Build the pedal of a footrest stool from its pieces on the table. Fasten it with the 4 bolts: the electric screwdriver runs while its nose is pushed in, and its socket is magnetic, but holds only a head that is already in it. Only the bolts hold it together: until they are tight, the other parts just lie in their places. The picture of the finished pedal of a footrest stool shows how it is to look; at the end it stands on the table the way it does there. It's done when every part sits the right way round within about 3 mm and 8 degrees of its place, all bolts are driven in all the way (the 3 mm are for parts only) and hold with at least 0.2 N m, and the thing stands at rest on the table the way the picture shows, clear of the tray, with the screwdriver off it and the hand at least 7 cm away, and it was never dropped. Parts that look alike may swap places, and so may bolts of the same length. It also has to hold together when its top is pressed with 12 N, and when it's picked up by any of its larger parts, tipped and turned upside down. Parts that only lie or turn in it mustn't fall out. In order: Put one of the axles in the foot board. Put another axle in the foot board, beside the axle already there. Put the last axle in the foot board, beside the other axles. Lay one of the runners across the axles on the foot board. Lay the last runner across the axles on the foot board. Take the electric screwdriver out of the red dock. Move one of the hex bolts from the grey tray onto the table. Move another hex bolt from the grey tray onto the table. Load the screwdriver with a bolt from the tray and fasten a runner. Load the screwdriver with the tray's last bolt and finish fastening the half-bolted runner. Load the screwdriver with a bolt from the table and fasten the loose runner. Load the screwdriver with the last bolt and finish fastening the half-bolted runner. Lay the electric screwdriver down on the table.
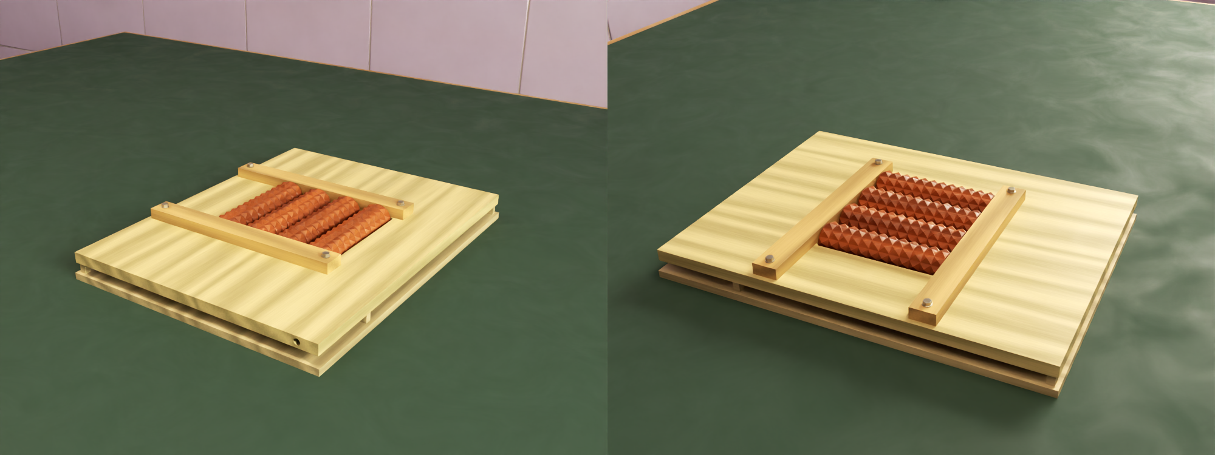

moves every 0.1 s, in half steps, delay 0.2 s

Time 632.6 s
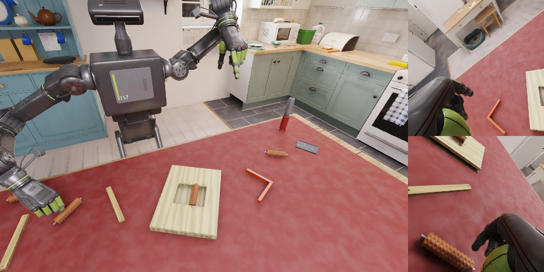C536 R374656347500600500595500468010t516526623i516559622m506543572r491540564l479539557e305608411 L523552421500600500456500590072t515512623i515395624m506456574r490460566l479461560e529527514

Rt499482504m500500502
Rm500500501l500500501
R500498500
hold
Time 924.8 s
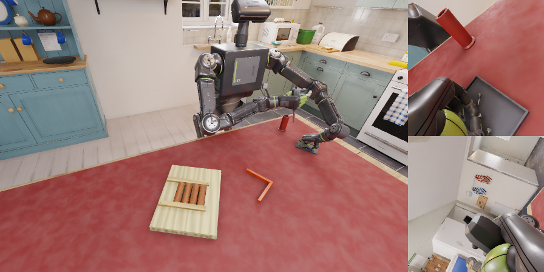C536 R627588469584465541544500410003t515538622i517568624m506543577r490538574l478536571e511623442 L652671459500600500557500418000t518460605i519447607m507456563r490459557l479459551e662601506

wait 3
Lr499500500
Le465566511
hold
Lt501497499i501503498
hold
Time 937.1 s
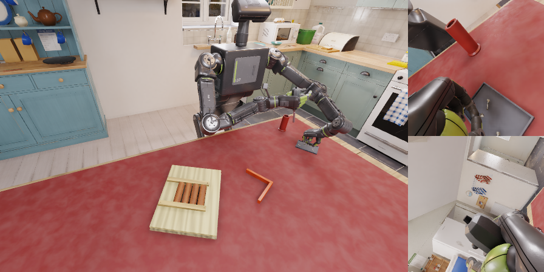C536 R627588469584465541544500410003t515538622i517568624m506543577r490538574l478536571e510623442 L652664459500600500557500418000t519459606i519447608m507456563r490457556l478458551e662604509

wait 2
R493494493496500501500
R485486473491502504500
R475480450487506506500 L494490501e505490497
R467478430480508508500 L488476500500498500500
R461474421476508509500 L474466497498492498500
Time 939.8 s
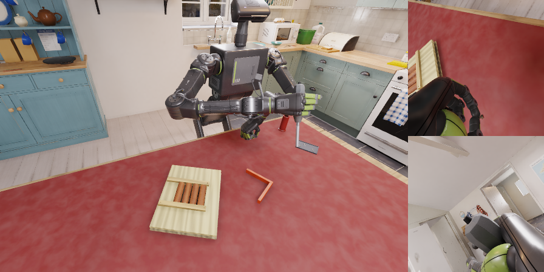C536 R600570406595506530530454416002t515539622i517568624m506543577r490538574l478536571e476593430 L563645443527596493596474510000t516459606i520447608m507456563r490457556l478458551e633610487

L535498517511476525500
L537498518511476525500
L537498518511476525500
L538498516512476523500
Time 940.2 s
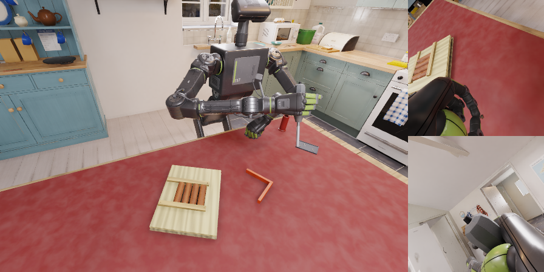C536 R600570406595506530530454416002t515539622i517568624m506543577r490538574l478536571e476593430 L569645446511599504595488527000t517459606i520447608m507456563r490457556l478458551e640614494

L538500516512476523500
L538500516511474525500
L538500516511476525500
L537500518512476523500t503493496
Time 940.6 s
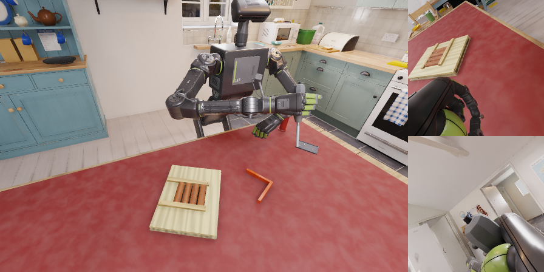C536 R600570406595506530530454416002t515539622i517568624m506543577r490538574l478536571e476593430 L577645449491599513589502545000t517459606i520447608m507456563r490457556l478458551e647619506

L537500518512476523500
L537500518511476525500
L537500518511476525500
L537502518512476523500
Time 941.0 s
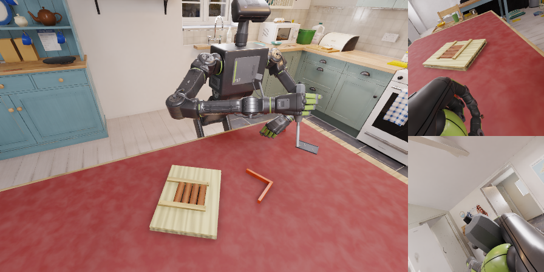C536 R600570406595506530530454416002t515539622i517568624m506543577r490538574l478536571e476593430 L584645452470594518578513561000t518459606i520447608m507456563r490457556l478458551e653623518

L537502518512476523500
L535502517511476525500i500508494
L535504517511476525500
L537504518512476523500
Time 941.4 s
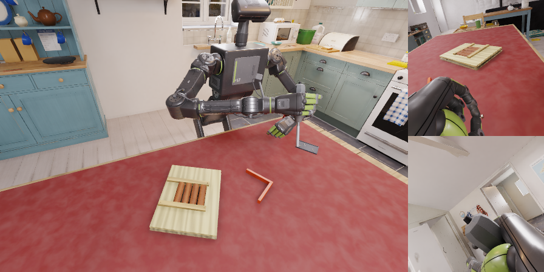C536 R600570406595506530530454416002t515539622i517568624m506543577r490538574l478536571e476593430 L592645456450584519562520576000t518459606i520447608m507456563r490457556l478458551e656625531

L537502520511476525500i502507495
L535502521511476525500
L535504519512476523500
L535502519512474523500i500508495
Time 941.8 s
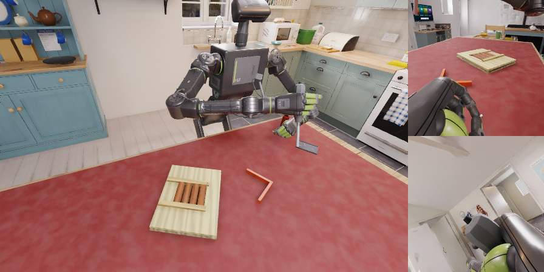C536 R600570406595506530530454416002t515539622i517568624m506543577r490538574l478536571e476593430 L599645459432572514542523588000t519459606i520447608m507456563r490457556l478458551e658627544

L535502521511474525500
L535502521511476525500
L535504519511476525500i497507495
L533502519511476525500t502492496
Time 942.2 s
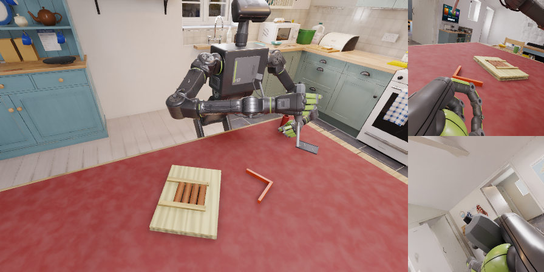C536 R600570406595506530530454416002t515539622i517568624m506543577r490538574l478536571e476593430 L606646463418557505520520596000t518460606i524449607m507456563r490457556l478458551e657626557

L533502521513476525500i496507495
L533502521512476523500
L533504521512476523500
L531504520511476525500t503492495
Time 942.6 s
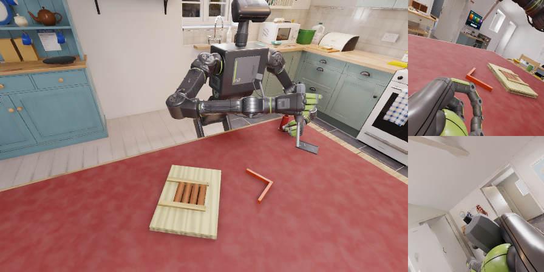C536 R600570406595506530530454416002t515539622i517568624m506543577r490538574l478536571e476593430 L614646467409540494499513599000t518460607i523448607m507456563r490457556l478458551e655626567

L531504520511476525500i499507495
L529502518512476523500e489494536
L525498517510478522500
L520492514509482518500i501506496
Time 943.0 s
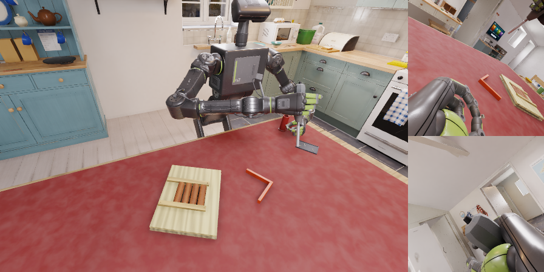C536 R600570406595506530530454416002t515539622i517568624m506543577r490538574l478536571e476593430 L621646470405525479479502598000t519460607i520448607m507456563r490457556l478458551e652625577

L511484508506488513500
L504480503502492509500
L500482500
L496484501
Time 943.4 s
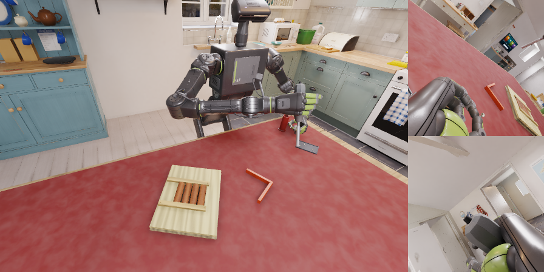C536 R600570406595506530530454417002t515539622i517568624m506543577r490538574l478536571e476593430 L625644472406514468467493594000t520460607i519448607m507456563r490457556l478458551e650623583

hold
hold
hold
hold
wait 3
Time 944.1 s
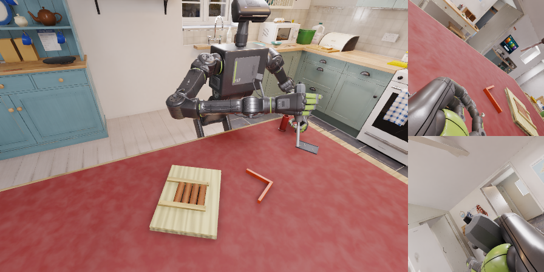C536 R600570406595506530530454416002t515539622i517568624m506543577r490538574l478536571e476593430 L625642472406514468466492594000t520460607i519448607m507456563r490457556l478458551e651622584

hold
hold
hold
Lt500491495
hold
hold
hold
Lt500492495
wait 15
Lt499492494
hold
hold
hold
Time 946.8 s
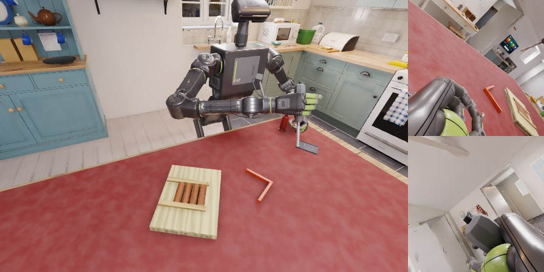C536 R600570406595506530530454416002t515539622i517568624m506543577r490538574l478536571e476593430 L625642472406514468466492594000t520459607i519447607m507456563r490457556l478458551e651622584

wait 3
Lt499492495
hold
hold
Lt500492495
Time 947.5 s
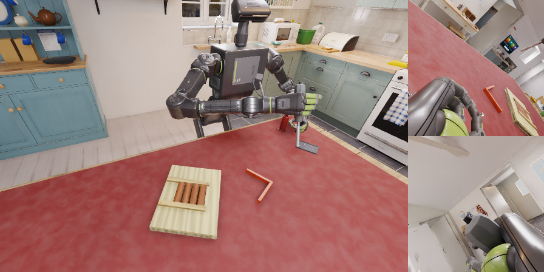C536 R600570406595506530530454416002t515539622i517568624m506543577r490538574l478536571e476593430 L625642472406514468466492594000t519459606i519447607m507456563r490457556l478458551e651622584

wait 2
L498498500
L495496495
L492494488498500500500
L491492482496502501500
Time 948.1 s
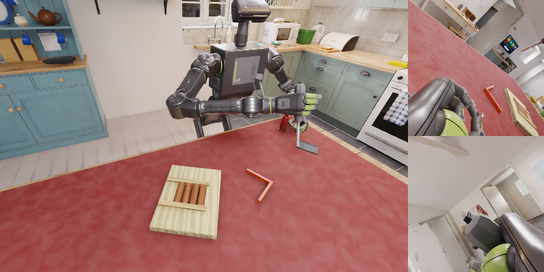C536 R600570406595506530530454416002t515539622i517568624m506543577r490538574l478536571e476593430 L625642472406514468466492594000t518459606i519447608m507456563r490457556l478458551e651622584

L490492478496502501500
L489492475496500501500
L487490475494500501500
L487490475494502501500
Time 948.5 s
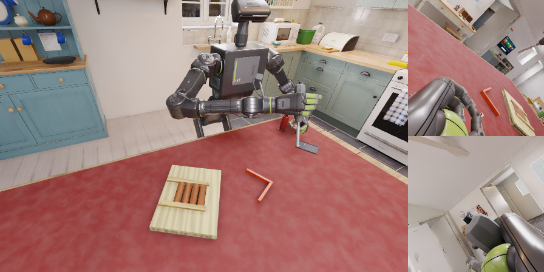C536 R600570406595506530530454416002t515539622i517568624m506543577r490538574l478536571e476593430 L623641467406512468467495594000t518459606i519447608m507456563r490457556l478458551e651625580

L487488475496500501500e503510474
L487488475496500501500
L487490475494500501500
L489490475494500501500
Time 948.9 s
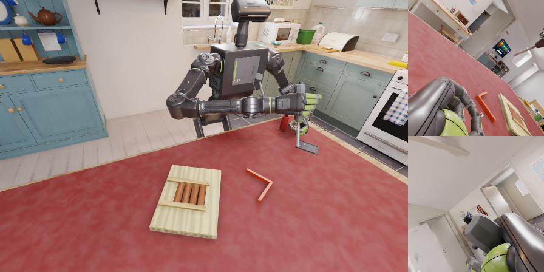C536 R600570406595506530530454416002t515539622i517568624m506543577r490538574l478536571e476593430 L620638461406510468468498595000t518459606i519447608m507456563r490457556l478458551e650628575

L489488475496502501500
L489490475496502501500
L489490475494500501500
L487488475494500501500
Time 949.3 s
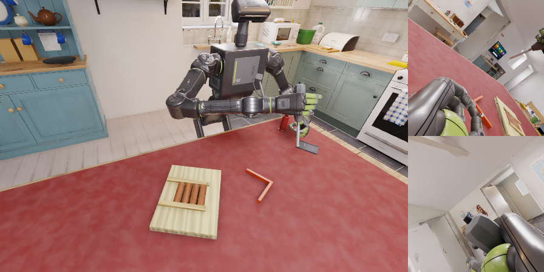C536 R600570406595506530530454416002t515539622i517568624m506543577r490538574l478536571e476593430 L618637455405507469469501595000t518459606i519447608m507456563r490457556l478458551e650631569

L487488473496500501500
L489490473496500501500
L489490475494502501500
L487488475493502503500
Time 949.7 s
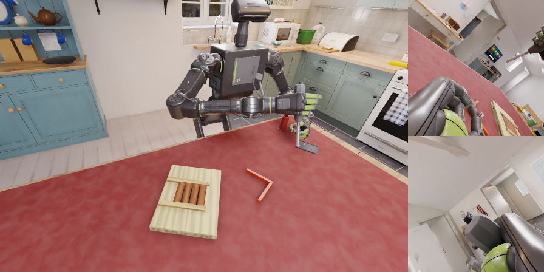C536 R600570406595506530530454416002t515539622i517568624m506543577r490538574l478536571e476593430 L615634449405505469469505595000t518459606i519447608m507456563r490457556l478458551e648634563

L487490473495500503500
L489490473496500501500t499492495
L489490475496500501500
L487488475494500501500
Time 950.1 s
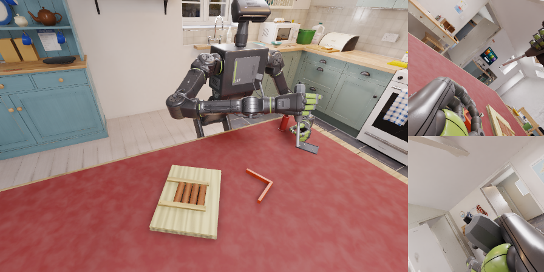C536 R600570406595506530530454416002t515539622i517568624m506543577r490538574l478536571e476593430 L613633443405502470470508595000t518459606i519447608m507456563r490457556l478458551e646636556

L487490475494500501500
L487490475496502501500
L489490475496502501500e496500469
L489488475494500501500
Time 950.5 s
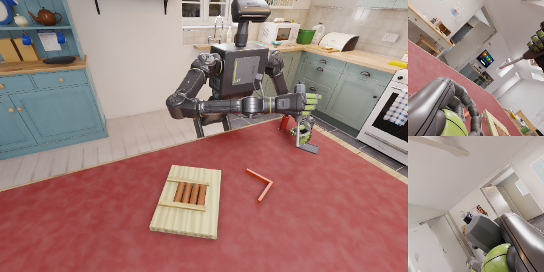C536 R600570406595506530530454416002t515539622i517568624m506543577r490538574l478536571e476593430 L610631437404500471471512595000t518459606i519447608m507456563r490457556l478458551e643638550

L491488476494500501500
L488490477496502501500
L488490477496502501500
L485492475495500503500
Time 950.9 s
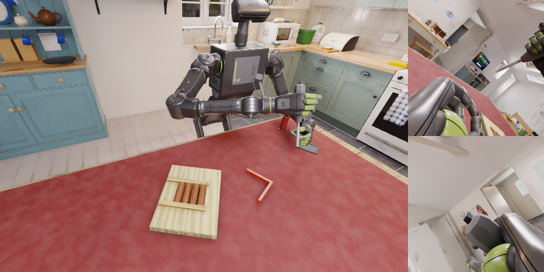C536 R600570406595506530530454416002t515539622i517568624m506543577r490538574l478536571e476593430 L608628431404498472472516595000t518459606i519447608m507456563r490457556l478458551e641639543

L483492472496500501500
L481492472494502501500
L483488474494502501500
L485486475495500503500
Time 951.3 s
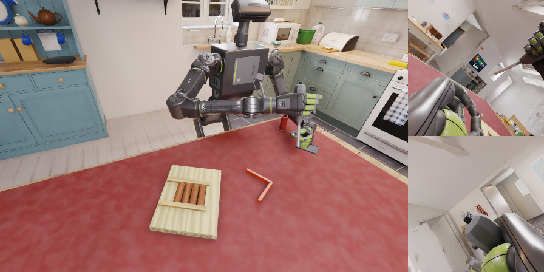C536 R601570406595506530530454416002t515539622i517568624m506543577r490538574l478536571e476593430 L605627425404496473472519594000t518459606i519447608m507456563r490457556l478458551e639640537

L489486473496500501500
L489488473494500501500
L489490475494500501500
L488490477496500501500
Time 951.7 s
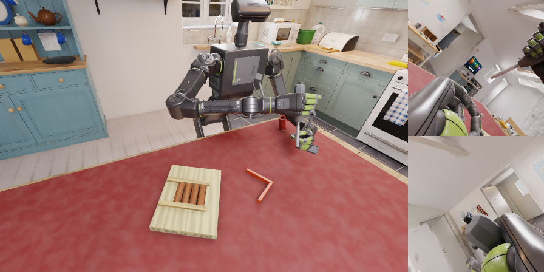C536 R600570406595506530530454416002t515539622i517568624m506543577r490538574l478536571e476593430 L602625419404494474473522594000t518459606i519447608m507456563r490457556l478458551e635640529

L489490475496502501500
L489490475494502501500
L491490476494500501500
L489490475496500501500
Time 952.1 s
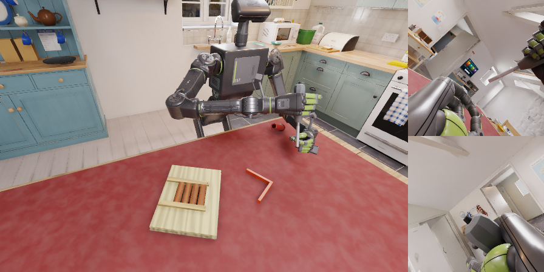C536 R600570406595506530530454416002t515539622i517568624m506543577r490538574l478536571e476593430 L599623413404492475474526593000t518459606i519447608m507456563r490457556l478458551e632639522

L489488475495500503500
L489488475493500503500
L489490475494502501500
L489488475496502501500
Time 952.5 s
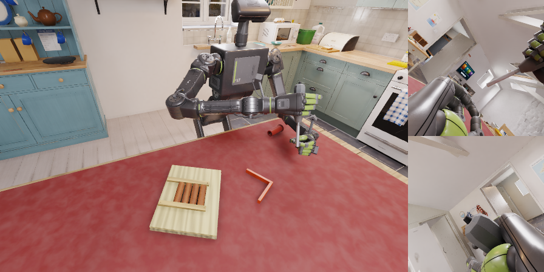C536 R600570406595506530530454416002t515539622i517568624m506543577r490538574l478536571e476593430 L597621406404489476474529592000t518459606i519447608m507456563r490457556l478458551e628638515

L491488476496500501500
L491488476494500501500
L489488475494500501500
L489488475496500501500
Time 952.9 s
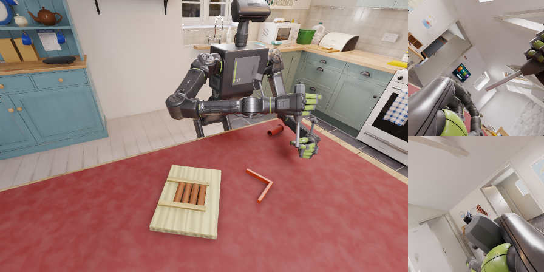C536 R600570406595506530530454416002t515539622i517568624m506543577r490538574l478536571e476593430 L595619401403487477474532591000t518459606i519447608m507456563r490457556l478458551e624635508

L488488477496502501500
L488490477494502501500e497472465
L489492475494500501500
L489490475496500501500e498466461
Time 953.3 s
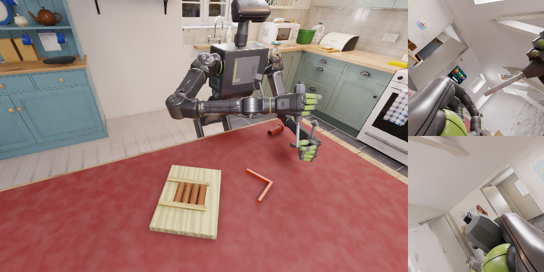C536 R600570406595506530530454416002t515539622i517568624m506543577r490538574l478536571e476593430 L591617394403485479475536590000t518459606i519447608m507456563r490457556l478458551e621631501

L489488475495500503500
L491490476496500501500e494456456
L490490478496502501500
L494490480496500501500t501493496
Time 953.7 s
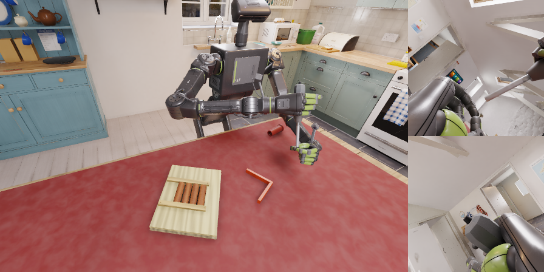C536 R600570406595506530530454416002t515539622i517568624m506543577r490538574l478536571e476593430 L589616389403483480475539589000t518459606i519447608m507456563r490457556l478458551e620624493

L493490484496500501500
L492490488i502508495
L493490496498500500500e482430456
hold
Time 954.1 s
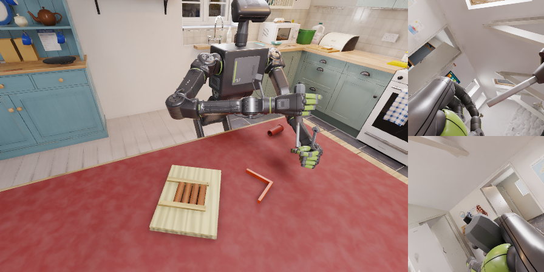C536 R600570406595506530530454416002t515539622i517568624m506543577r490538574l478536571e476593430 L587614383404482481475542587000t518459606i519447608m507456563r490457556l478458551e617613483

Li499507496
L500498508500502500500
hold
hold
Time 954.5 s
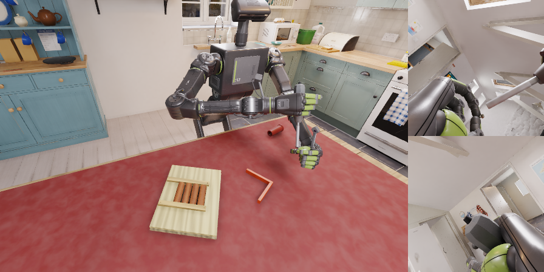C536 R600570406595506530530454416002t515539622i517568624m506543577r490538574l478536571e476593430 L586613382403482481475543587000t517459606i521447608m507456563r490457556l478458551e615604478

L501498506
Le498498498
hold
hold
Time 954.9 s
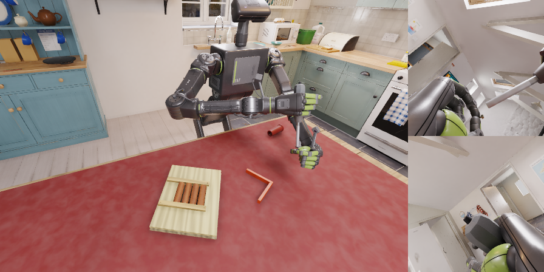C536 R600570406595506530530454416002t515539622i517568624m506543577r490538574l478536571e476593430 L587614382403482482476543587000t517459606i520447608m507456563r490457556l478458551e615604478

hold
Lt502493496
Li500508495
hold
hold
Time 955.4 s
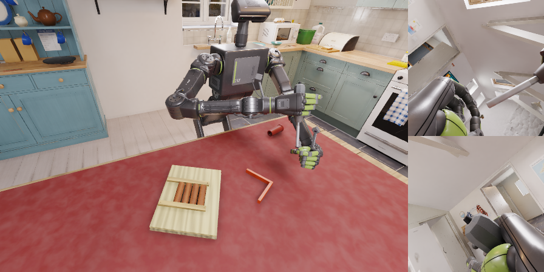C536 R600570406595506530530454416002t515539622i517568624m506543577r490538574l478536571e476593430 L587614382403482482476543587000t517459606i520447608m507456563r490457556l478458551e615604478

Lt502492495i502507495
hold
hold
hold
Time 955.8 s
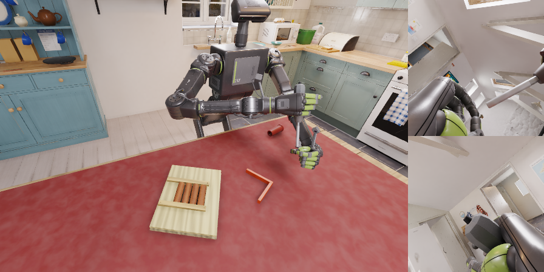C536 R600570406595506530530454416002t515539622i517568624m506543577r490538574l478536571e476593430 L587614382403482482476543587000t517459606i519447608m507456563r490457556l478458551e615604478

hold
hold
hold
hold
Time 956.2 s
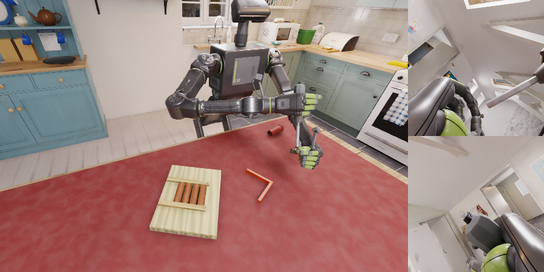C536 R600570406595506530530454416002t515539622i517568624m506543577r490538574l478536571e476593430 L587614382403482482476543587000t518459606i521447607m507456563r490457556l478458551e615604478

hold
hold
Lt502492495
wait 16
Lt503492495
hold
hold
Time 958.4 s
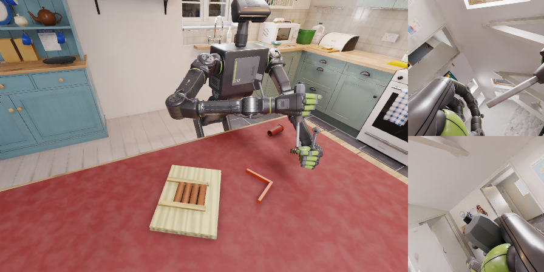C536 R600570406595506530530454416002t515539622i517568624m506543577r490538574l478536571e476593430 L587614382403482482476543587000t518459606i521447607m507456563r490457556l478458551e615604478

hold
hold
hold
hold
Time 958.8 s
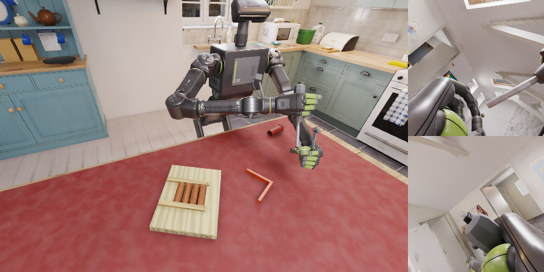C536 R600570406595506530530454416002t515539622i517568624m506543577r490538574l478536571e476593430 L587614382403482482476543587000t519460606i521447607m507456563r490457556l478458551e615604478

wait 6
Li499507496
hold
Li500506497
hold
hold
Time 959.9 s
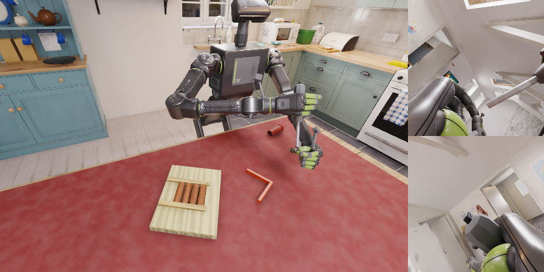C536 R600570406595506530530454416002t515539622i517568624m506543577r490538574l478536571e476593430 L587614382403482482476543587000t520459606i519447607m507456563r490457556l478458551e615604478

Lt500492495
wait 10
Lt499492495
hold
hold
hold
